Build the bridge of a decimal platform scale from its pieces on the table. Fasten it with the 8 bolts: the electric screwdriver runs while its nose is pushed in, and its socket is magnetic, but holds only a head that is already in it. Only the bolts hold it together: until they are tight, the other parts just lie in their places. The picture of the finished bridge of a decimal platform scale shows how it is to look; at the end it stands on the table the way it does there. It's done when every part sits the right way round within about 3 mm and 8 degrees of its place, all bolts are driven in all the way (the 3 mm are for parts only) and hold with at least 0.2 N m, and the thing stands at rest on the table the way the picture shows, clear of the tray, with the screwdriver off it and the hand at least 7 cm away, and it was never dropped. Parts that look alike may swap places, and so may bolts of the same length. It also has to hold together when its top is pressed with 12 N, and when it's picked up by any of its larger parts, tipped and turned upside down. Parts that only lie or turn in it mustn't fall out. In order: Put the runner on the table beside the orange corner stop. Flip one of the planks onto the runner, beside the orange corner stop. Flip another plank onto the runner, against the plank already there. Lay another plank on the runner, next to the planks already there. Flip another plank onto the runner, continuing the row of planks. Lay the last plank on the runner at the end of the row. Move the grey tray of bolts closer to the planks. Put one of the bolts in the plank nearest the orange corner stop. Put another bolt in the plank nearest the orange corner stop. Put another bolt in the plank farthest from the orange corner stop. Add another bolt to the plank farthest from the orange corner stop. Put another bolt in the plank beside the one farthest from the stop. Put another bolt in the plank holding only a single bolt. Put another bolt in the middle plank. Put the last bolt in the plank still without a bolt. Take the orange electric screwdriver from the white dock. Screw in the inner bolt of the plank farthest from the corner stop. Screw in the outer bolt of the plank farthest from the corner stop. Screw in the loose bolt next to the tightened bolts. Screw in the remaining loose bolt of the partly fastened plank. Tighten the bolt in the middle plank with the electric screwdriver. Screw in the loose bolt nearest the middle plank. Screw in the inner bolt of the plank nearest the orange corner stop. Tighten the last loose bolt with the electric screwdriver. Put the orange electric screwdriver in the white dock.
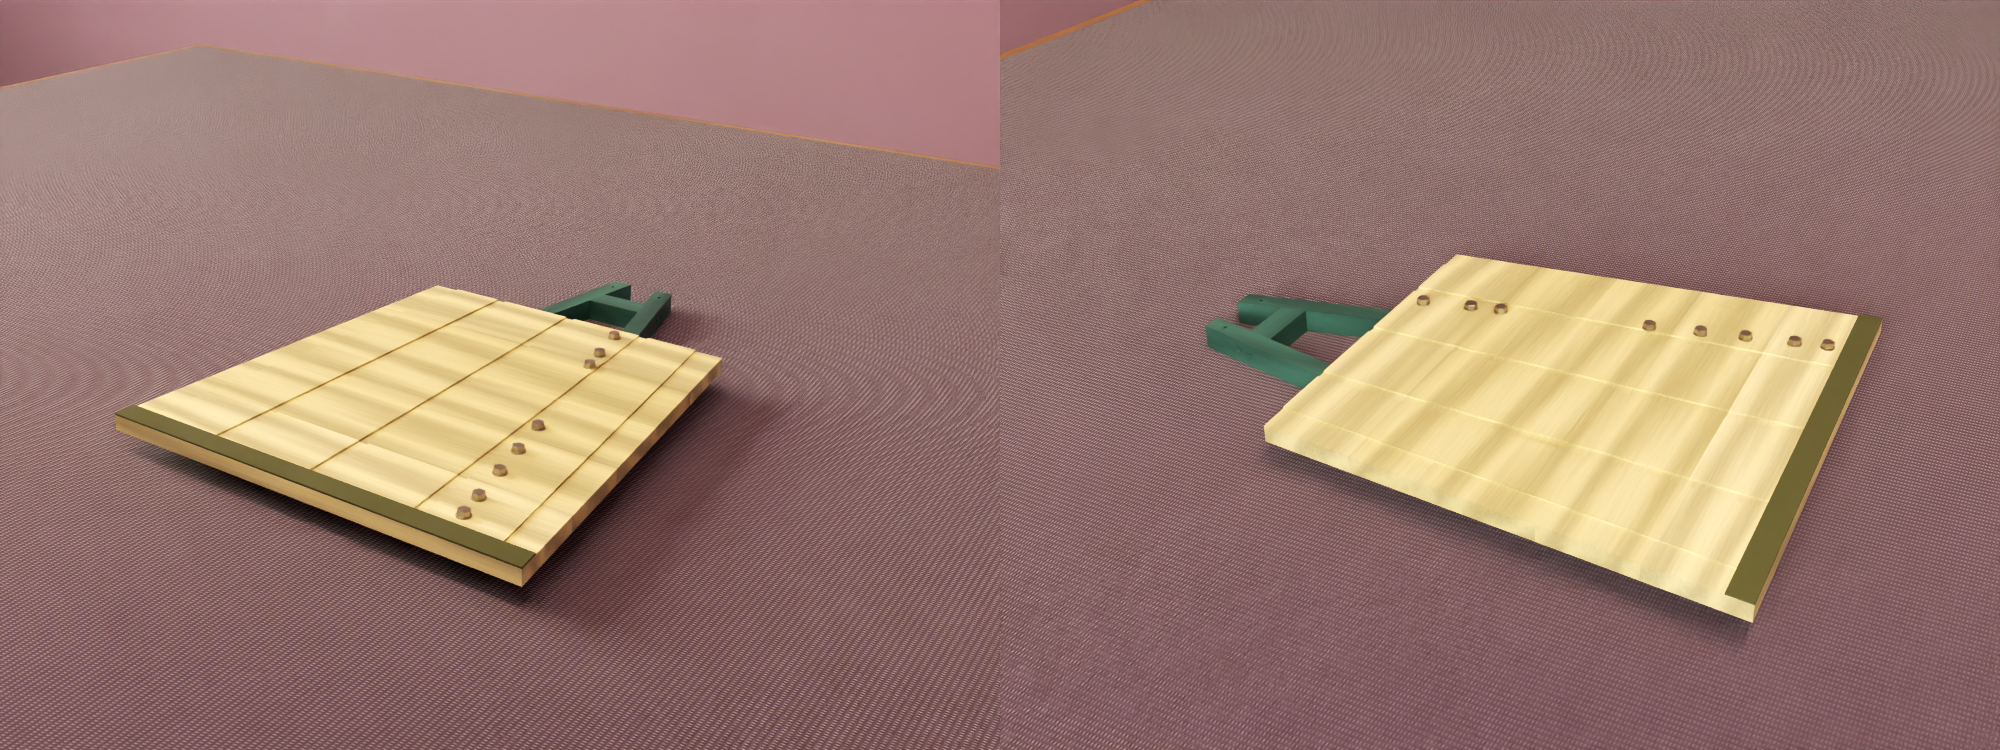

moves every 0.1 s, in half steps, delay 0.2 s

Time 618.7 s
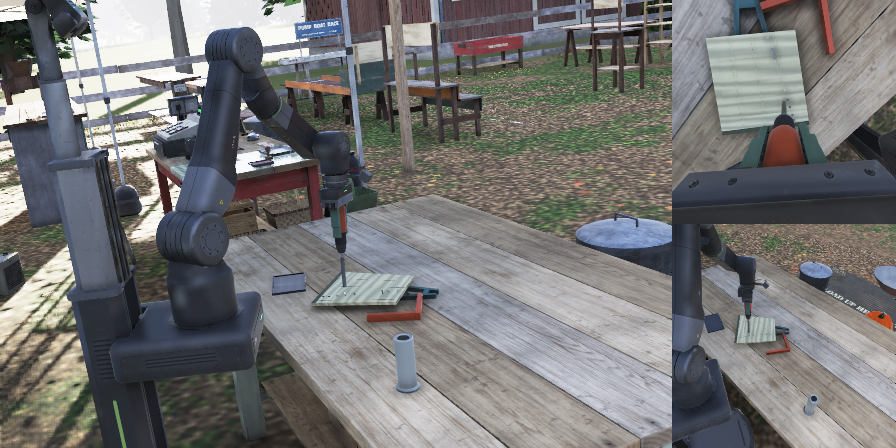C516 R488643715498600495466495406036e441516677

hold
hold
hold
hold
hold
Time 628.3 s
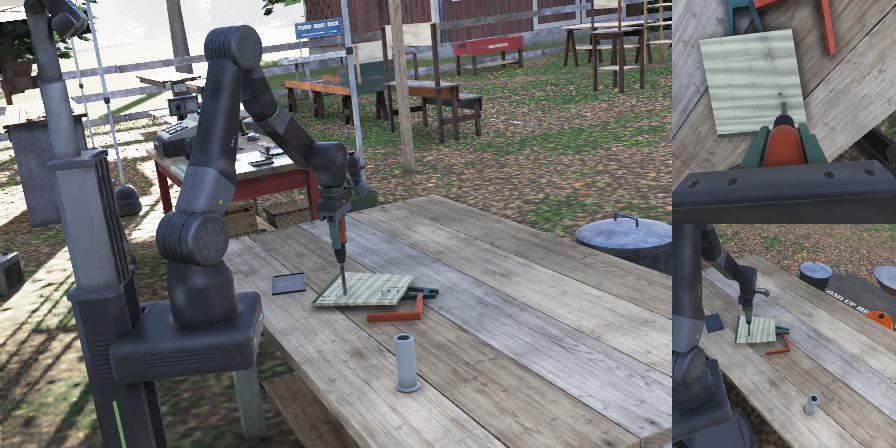C516 R486648710500600501466501406036e442516676

hold
hold
hold
hold
hold
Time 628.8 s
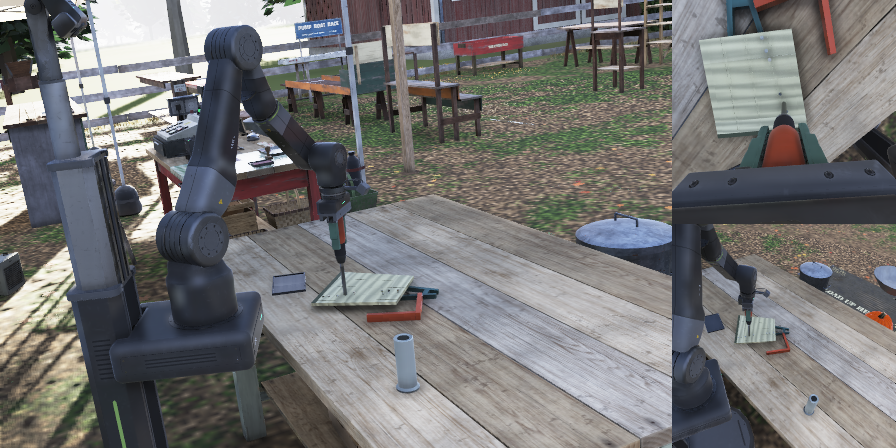C516 R486648710500600501466501406036e442516676

R498508499
hold
R499508497
hold
hold
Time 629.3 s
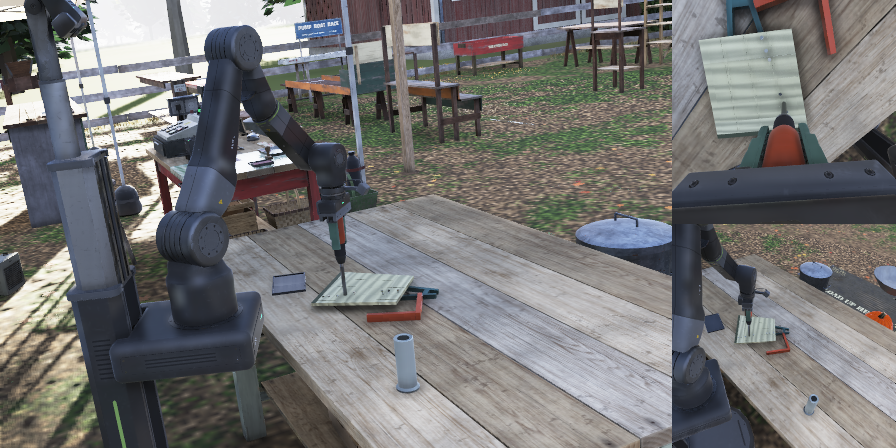C516 R486649710500600501466501406036e442516676

hold
R499508497
hold
hold
R499508497
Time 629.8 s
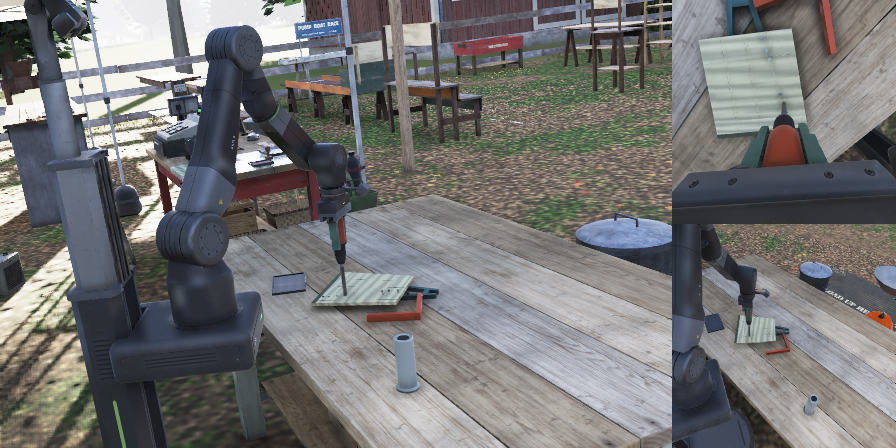C516 R486649710500600501466501406036e442516676

hold
hold
hold
hold
R499510497
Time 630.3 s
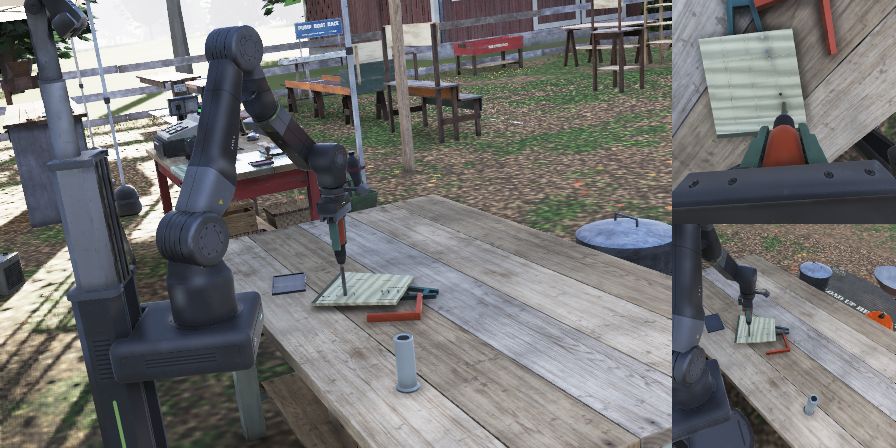C516 R486649710500600501466501406036e442516676

hold
hold
hold
hold
hold
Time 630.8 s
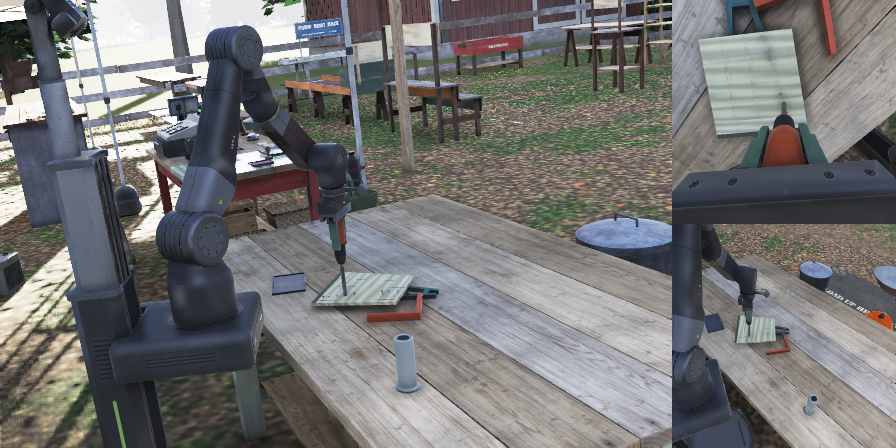C516 R486649710500600501466501406036e442516676

hold
hold
hold
hold
hold
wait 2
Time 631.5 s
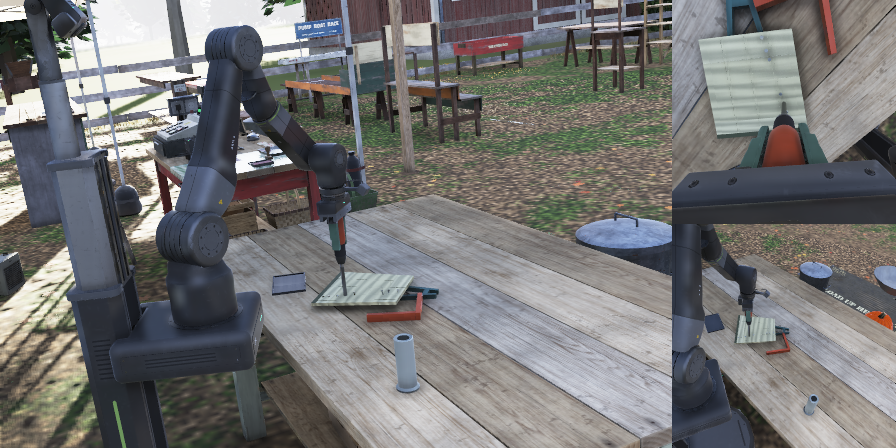C516 R486649710500600501466501406036e442516676

hold
hold
hold
hold
hold
hold
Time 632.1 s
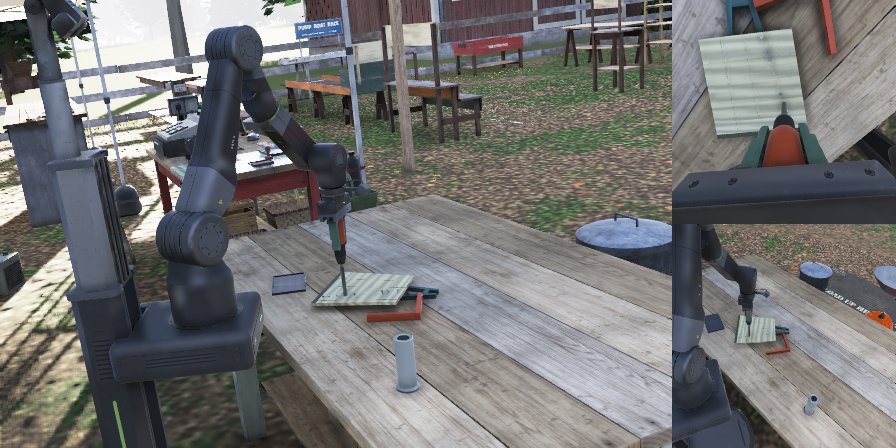C516 R486649710500600501466501406036e442516676

hold
hold
hold
hold
hold
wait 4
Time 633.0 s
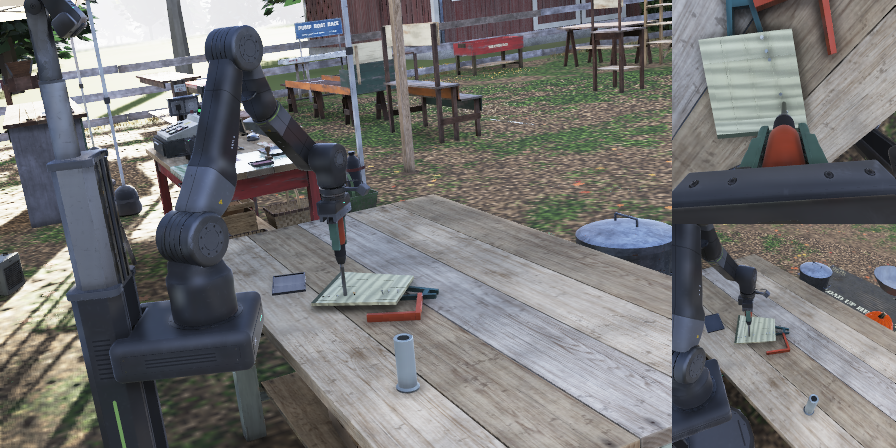C516 R486649710500600501466501406036e442516676

hold
hold
hold
hold
hold
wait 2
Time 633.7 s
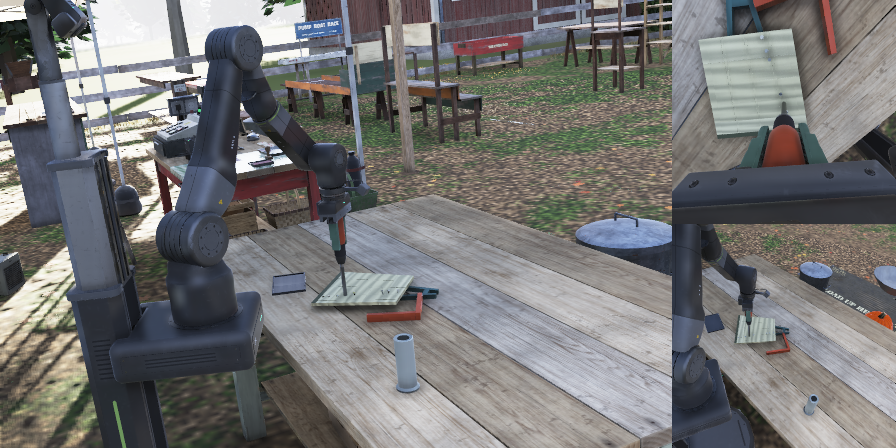C516 R486649710500600501466501406036e442516676

hold
hold
hold
hold
hold
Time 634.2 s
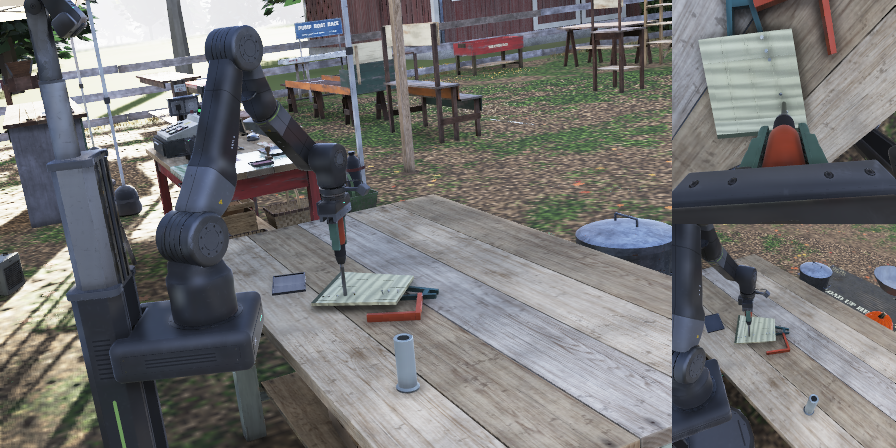C516 R486649710500600501466501406036e442516676

hold
R499508497
R500500500
R500492500497500501500
R503492508492500503500
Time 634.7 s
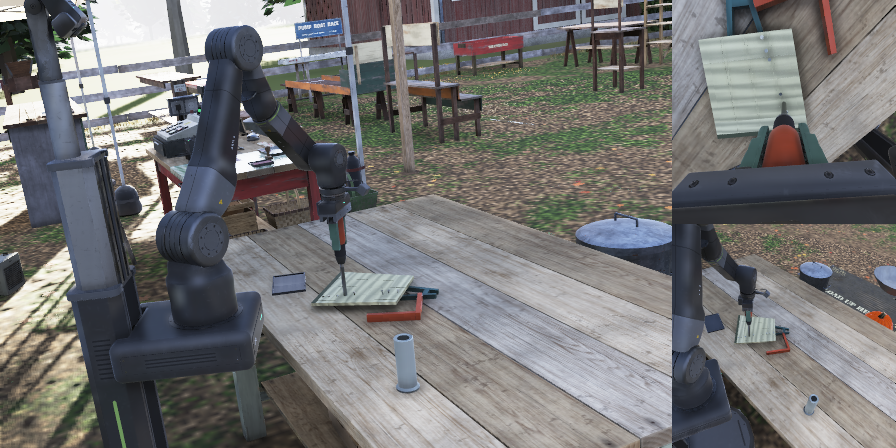C516 R486649710500600501466501406036e442516676

R504498515487500505500
R506498521484500506500
R507498521484500506500
R507498521483500507500
R506500523483500507500
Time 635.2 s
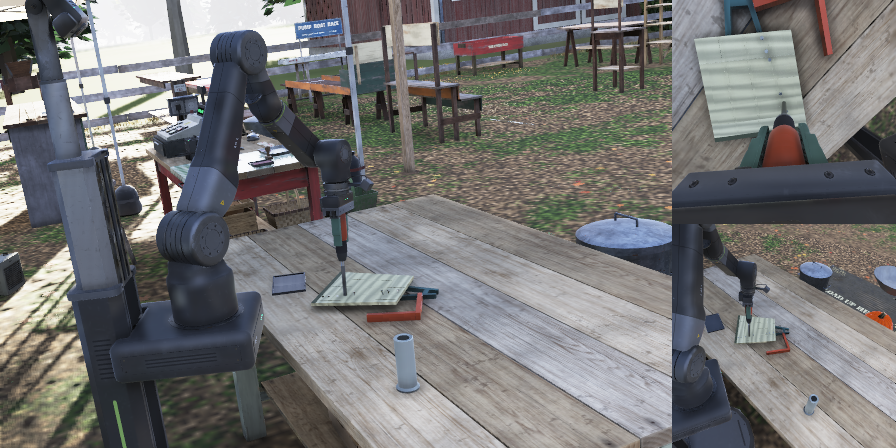C516 R488648714496599489466488407036e444519681

R506504523482500505500
R505506522482500505500
R506506523481500506500
R508506524481500506500
R507502521484500506500
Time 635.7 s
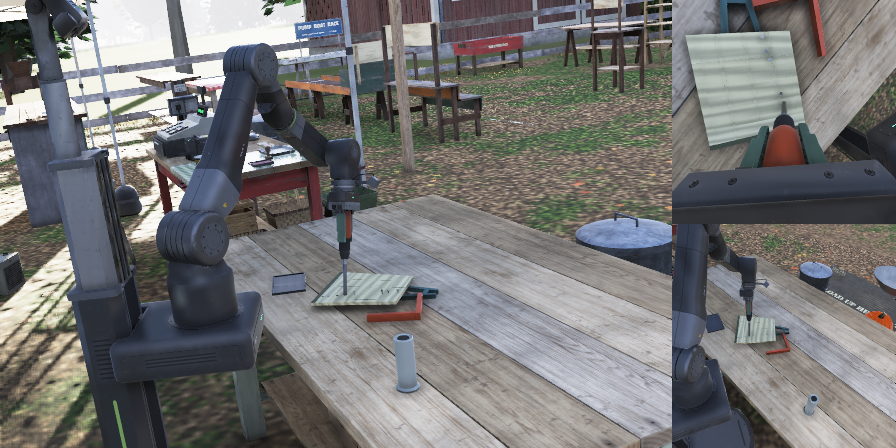C516 R490649720490595471467469411036e448527692

R505496518487500505500
R505484513
R504476506503500499500
R503472488516500494500
R503474470526500493500
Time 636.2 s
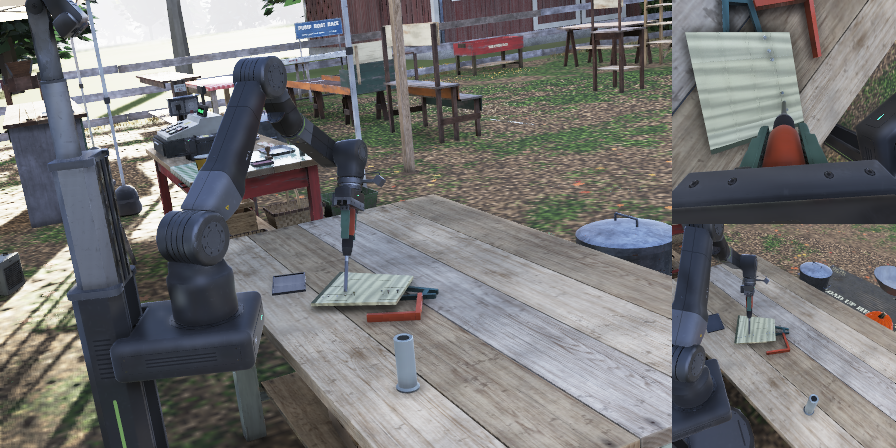C516 R492648726486591460469458415036e451535700

R501478461532500489500
R502482459533500487500
R501486461532500489500
R502490463529500490500
R501494470524500492500
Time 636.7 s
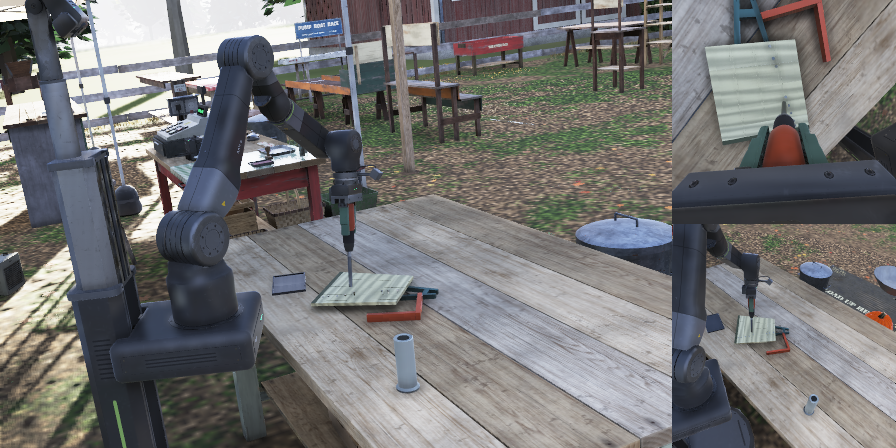C516 R493643717495599485466484407036e446522685

R500494478516500494500
R501496489
hold
hold
hold
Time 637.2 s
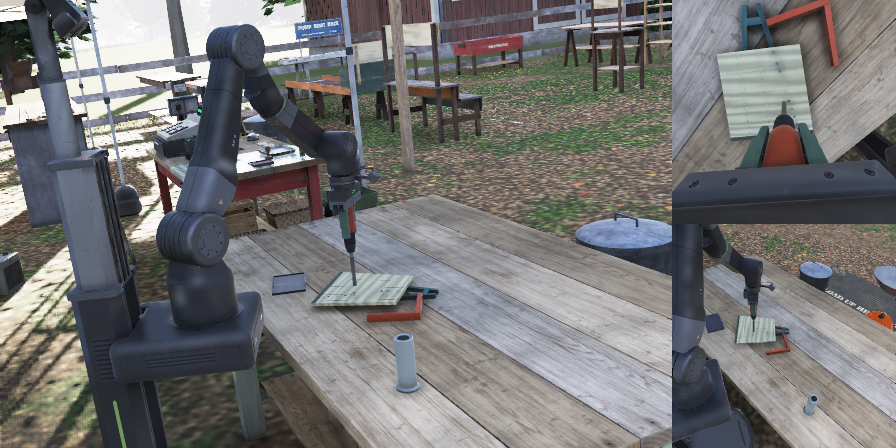C516 R494642712500600501466501406036e443516674

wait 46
R496498494
R493504488
R493508483
R494510486
R495508491
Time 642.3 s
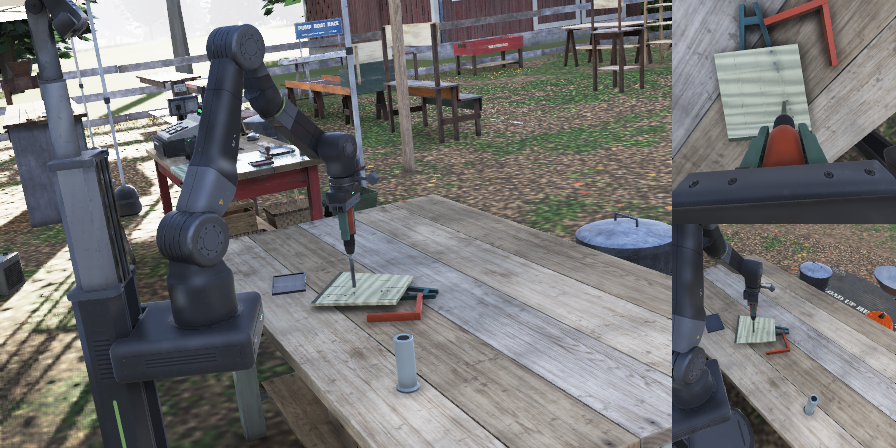C516 R493643711500600500466500406036e443516674

R497506496
R499502497
R499500497
R499500497
R498502499
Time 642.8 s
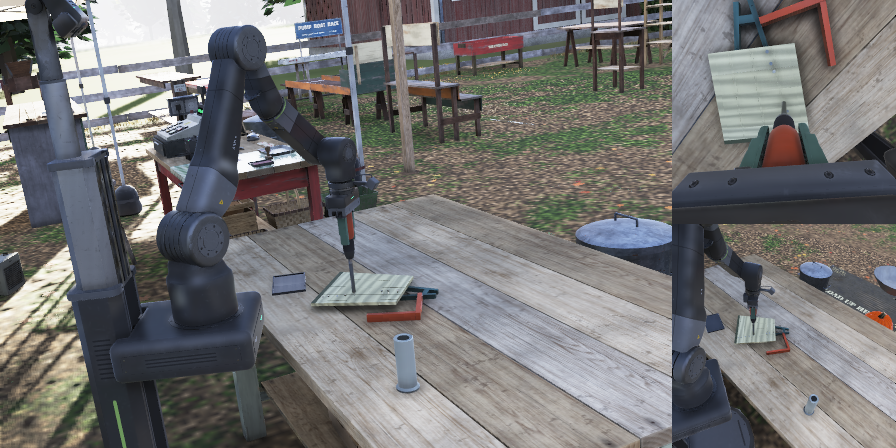C516 R492646709500600500466500406036e444516675

R499502497
R499502497
hold
hold
R498502499
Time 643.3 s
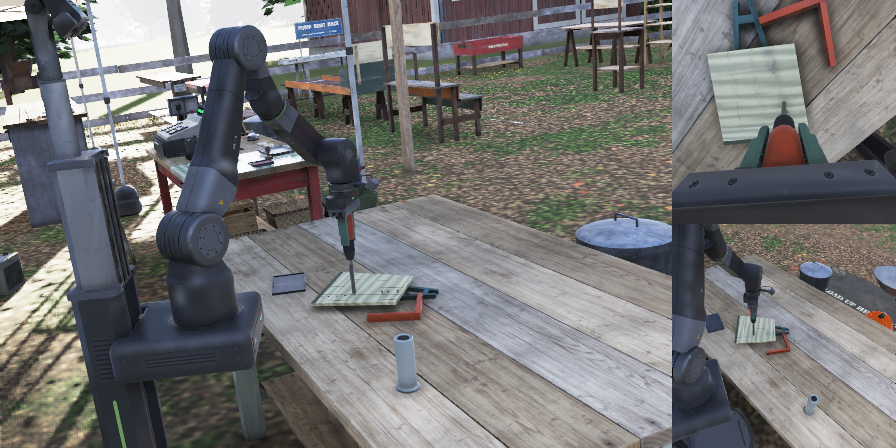C516 R492646709500600500466500406036e444516675

hold
hold
hold
hold
hold
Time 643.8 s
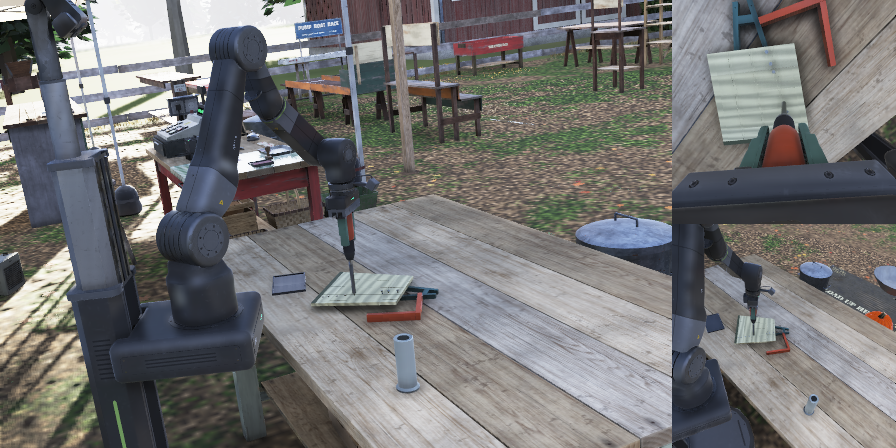C516 R492646709500600500466500406036e444517675

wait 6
R499502497
hold
R499506497
R499510497
R499512497
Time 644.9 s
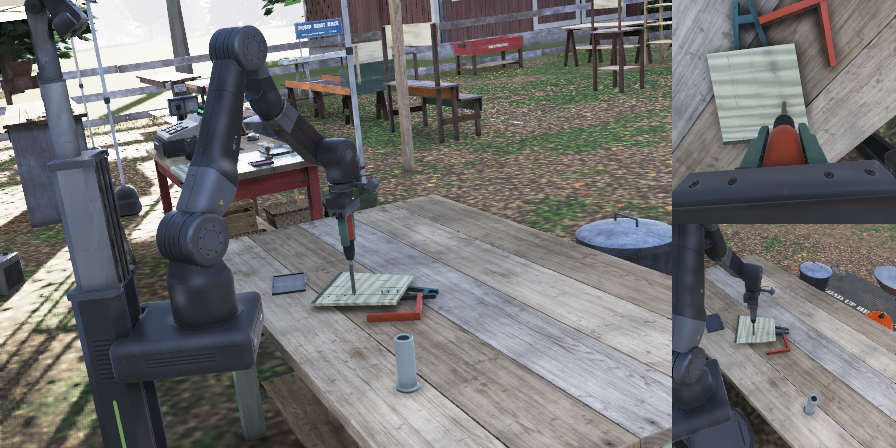C516 R492646709500600500466500406036e444517675

R499510497
R498510499
hold
hold
R499510497
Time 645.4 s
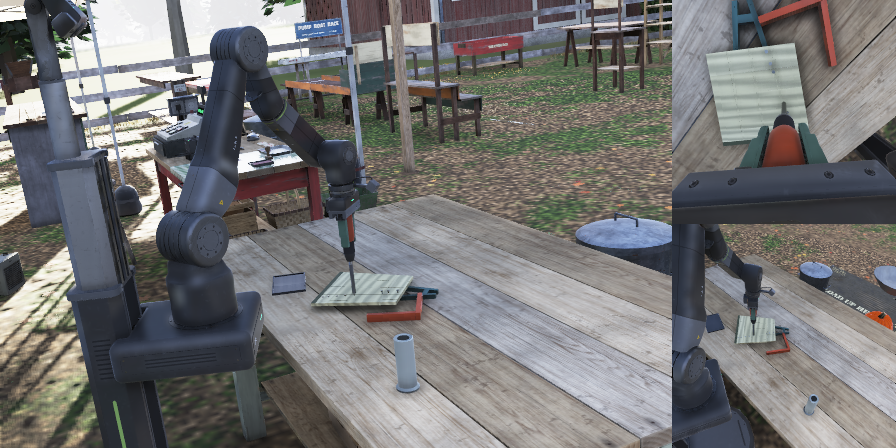C516 R492647709500600500466500406036e445517676

hold
hold
hold
R499510497
hold
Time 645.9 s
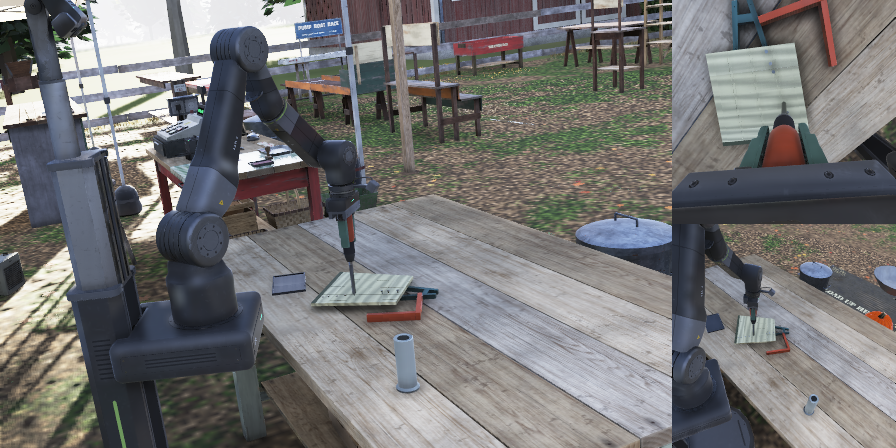C516 R492648709500600500466500406036e445517676

hold
hold
hold
hold
R498510499
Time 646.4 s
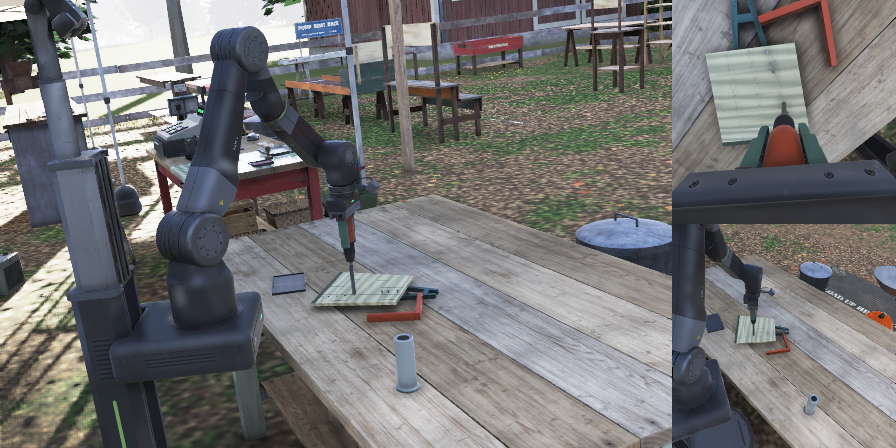C516 R492648709500600500466500406036e445517676

hold
hold
R499508497502500501500
hold
R499508497
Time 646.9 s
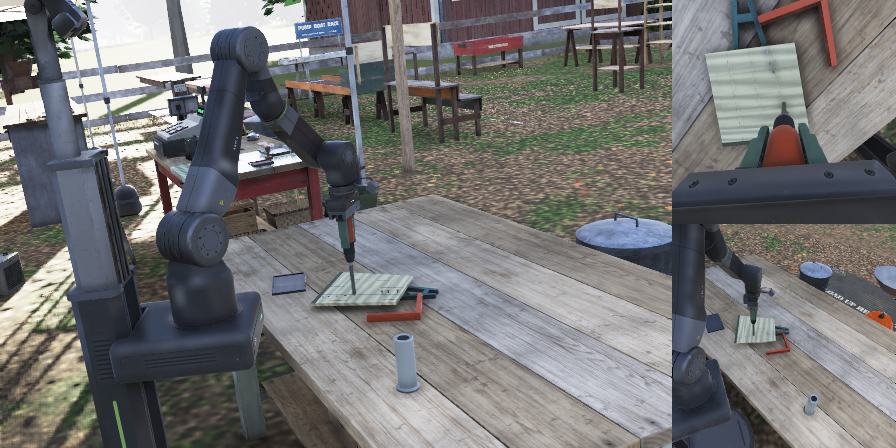C516 R492648709500600500466500406036e445517676

hold
hold
R498508499
hold
hold
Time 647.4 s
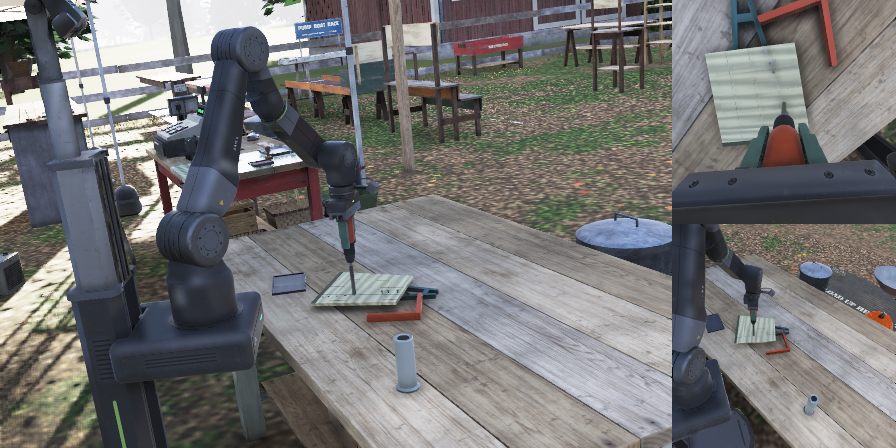C516 R492648709500600500466500406036e445517676

R499508497
hold
hold
R498508499
hold
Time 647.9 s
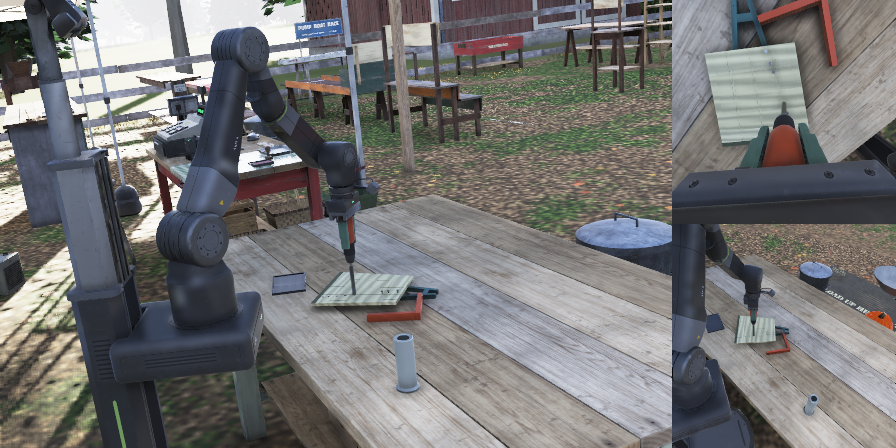C516 R492648709500600500466500406036e445517676

hold
R499508497
hold
hold
hold
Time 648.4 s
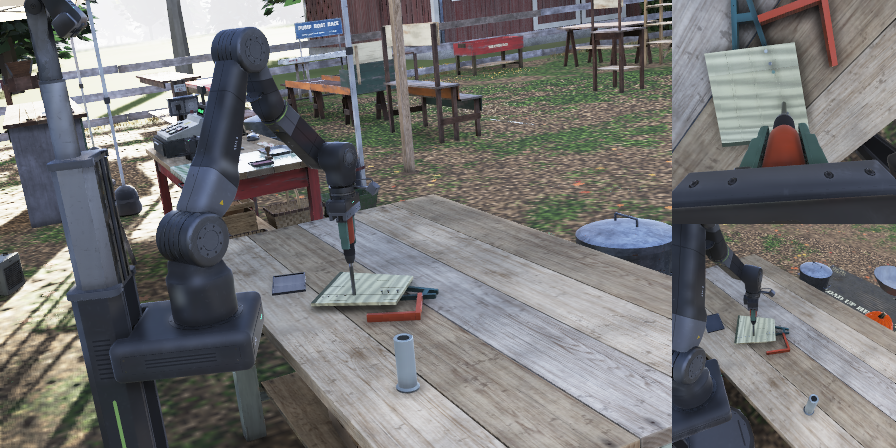C516 R492649709500600500466500406036e446517677

hold
hold
hold
R498508499
hold
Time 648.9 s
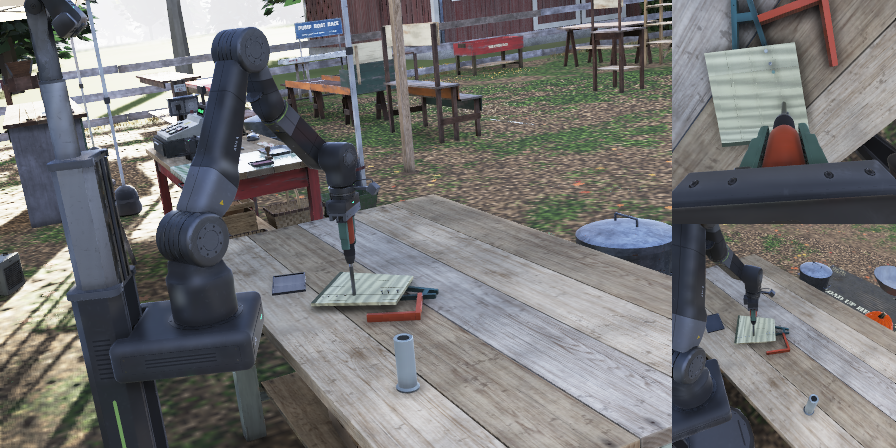C516 R492649709500600500466500406036e446518677

hold
hold
hold
hold
hold
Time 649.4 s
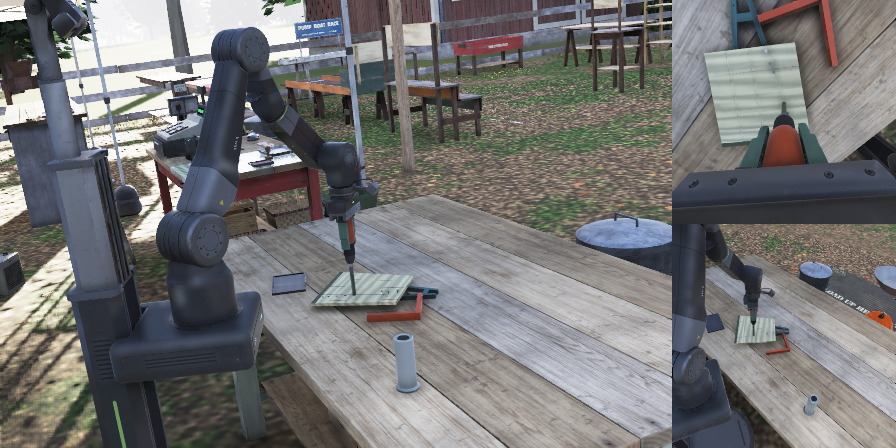C516 R492649709500600500466500406036e446518677

hold
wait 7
R499506497
R499498497
R500490500500500500500
R501492507492500503500
